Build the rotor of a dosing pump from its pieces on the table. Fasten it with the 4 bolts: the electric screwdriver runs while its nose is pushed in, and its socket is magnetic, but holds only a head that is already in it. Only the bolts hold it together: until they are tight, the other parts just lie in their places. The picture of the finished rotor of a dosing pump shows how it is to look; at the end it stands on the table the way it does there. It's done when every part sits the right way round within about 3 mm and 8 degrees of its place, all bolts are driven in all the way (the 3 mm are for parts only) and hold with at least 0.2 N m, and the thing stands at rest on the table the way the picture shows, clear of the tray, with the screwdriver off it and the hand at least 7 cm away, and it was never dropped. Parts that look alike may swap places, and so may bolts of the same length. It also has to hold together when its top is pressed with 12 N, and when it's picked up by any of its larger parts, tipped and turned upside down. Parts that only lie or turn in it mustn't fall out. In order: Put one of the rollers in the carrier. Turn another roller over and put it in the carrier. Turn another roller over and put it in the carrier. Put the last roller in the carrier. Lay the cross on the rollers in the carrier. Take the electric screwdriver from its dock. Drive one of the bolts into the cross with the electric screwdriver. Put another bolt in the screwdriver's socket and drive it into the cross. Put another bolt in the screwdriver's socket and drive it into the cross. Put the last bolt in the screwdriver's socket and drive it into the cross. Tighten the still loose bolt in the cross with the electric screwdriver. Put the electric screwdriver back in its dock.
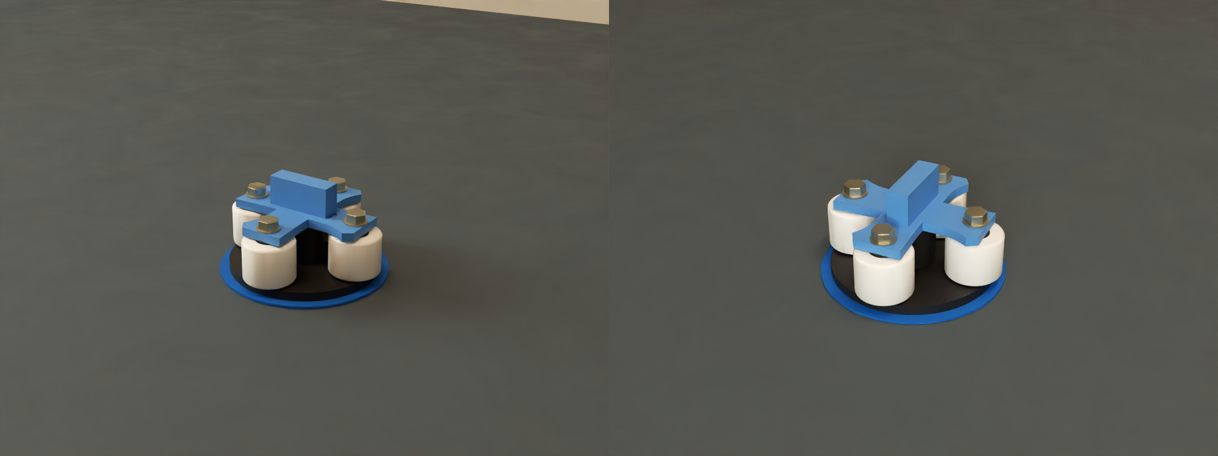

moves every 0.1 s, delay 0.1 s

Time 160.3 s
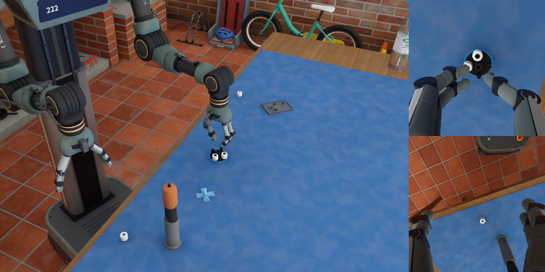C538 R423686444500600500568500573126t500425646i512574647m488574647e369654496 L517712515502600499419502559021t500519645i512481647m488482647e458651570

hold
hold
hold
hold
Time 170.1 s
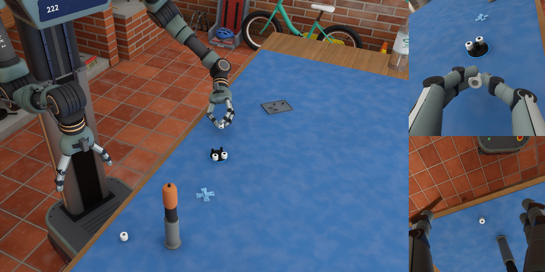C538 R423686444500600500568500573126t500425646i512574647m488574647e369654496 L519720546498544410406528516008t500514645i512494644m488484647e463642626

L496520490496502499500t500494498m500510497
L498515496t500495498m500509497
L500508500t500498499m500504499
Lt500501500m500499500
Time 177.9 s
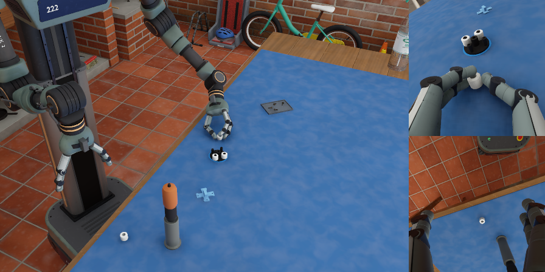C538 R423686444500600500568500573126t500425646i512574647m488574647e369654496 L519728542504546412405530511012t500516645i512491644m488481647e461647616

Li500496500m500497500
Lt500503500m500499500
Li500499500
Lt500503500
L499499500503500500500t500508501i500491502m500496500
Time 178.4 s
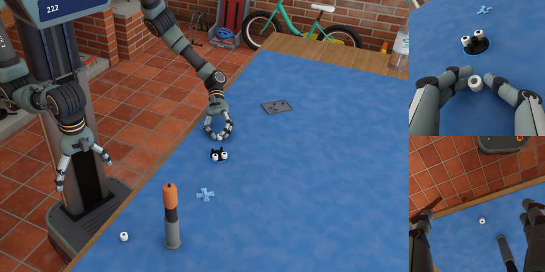C538 R423686444500600500568500573126t500425646i512574647m488574647e369654496 L519728541504547412405530511019t500519644i512487644m488478647e461647616

L499497500509499501500t500511502i500489502
L498496500515498502500t500512502i500490502
L498495499520498503500t500512502i500493501
L498495499522498503500
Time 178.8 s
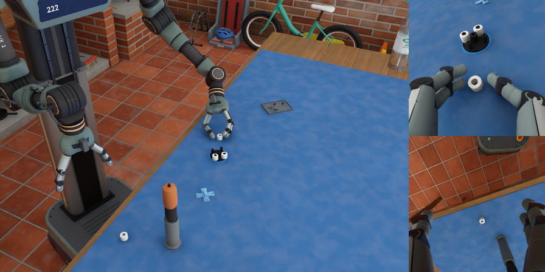C538 R423686444500600500568500573126t500425646i512574647m488574647e369654496 L518727541504560420404526514032t500525645i512477646m488475647e459646619

L499495499522497503500t500508501
L500495499523496503500t500504500
L501496498525496502500t500497500
L500498498527497503500t500494500
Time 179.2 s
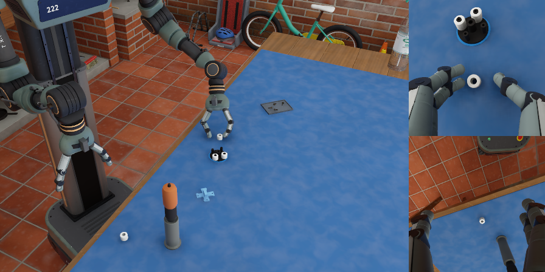C538 R423686444500600500568500573126t500425646i512574647m488574647e369654496 L518726541504582443403516517042t500534646i512475646m488475647e458647620

L500500498528496503500t500494500
L501501499528496503500
L500501499526496503500
L500501499523497503500
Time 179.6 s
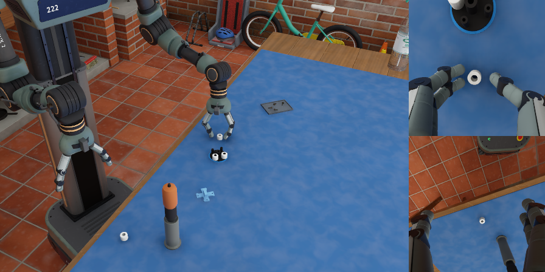C538 R423686444500600500568500573126t500425646i512574647m488574647e369654496 L519726542502598479401506516036t500528646i512474646m488474647e458651606

L499501500517498502500
L499500500509499501500
hold
hold
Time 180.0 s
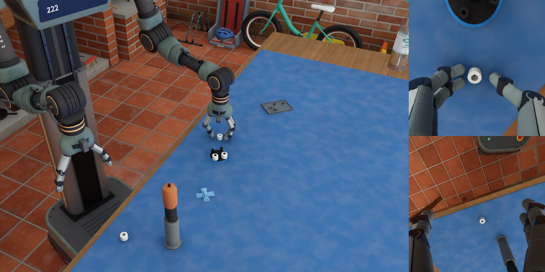C538 R423686444500600500568500573126t500425646i512574647m488574647e369654496 L519727542500600499401501513036t500528646i512474646m488474647e459653593

hold
hold
hold
hold
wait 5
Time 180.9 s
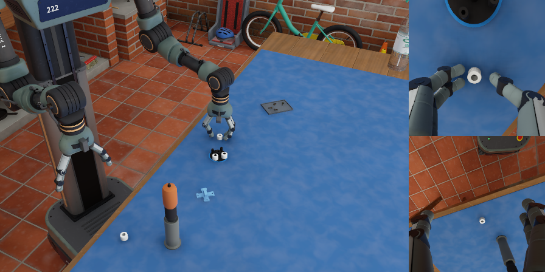C538 R423686444500600500568500573126t500425646i512574647m488574647e369654496 L519727542500600499401500514036t500528646i512474646m488474647e459653592

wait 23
L500499499
L500499499500500501500t500496500i500503501m500504500
L500499499t500494500i500505501m500506500
Li500505500
Lt500494500i500506500m500506500
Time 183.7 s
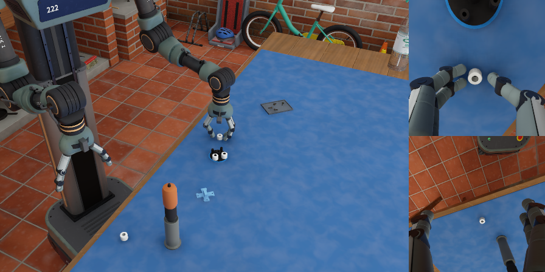C538 R423686444500600500568500573126t500425646i512574647m488574647e369654496 L519727541499600499401499514029t500524646i512477647m488478647e460653592

Lt500494500i500506500m500506500
Lt500494500i500506500m500506500
Lt500494500i500506500m500506500
Lt500494500i500506500m500506500
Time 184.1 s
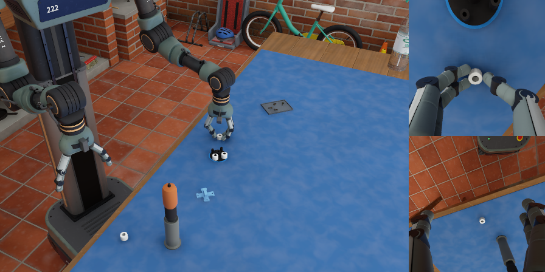C538 R423686444500600500568500573126t500425646i512574647m488574647e369654496 L519727541499600499401499514016t500517646i512484647m488485647e460653592

L499498500t500499499i500506499m500501499
L500493500t500496499i500503499m500503499
L500487500t500492496i500505497m500506497
L500477497500500498500t500488495i500507497m500509497
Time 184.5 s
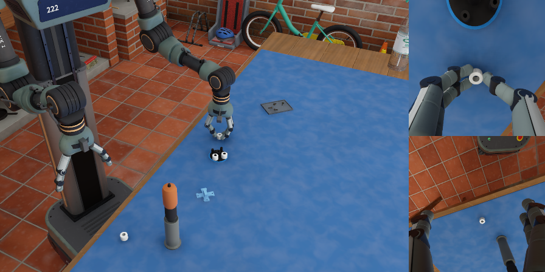C538 R423686444500600500568500573126t500425646i512574647m488574647e369654496 L519725541499600499401499514013t500516646i512487647m488486647e460653592

L498471491500499496500t500488495i500508497m500510497
L497478476499497491500
L496490463499495487500
L496500459499495486500m500509496
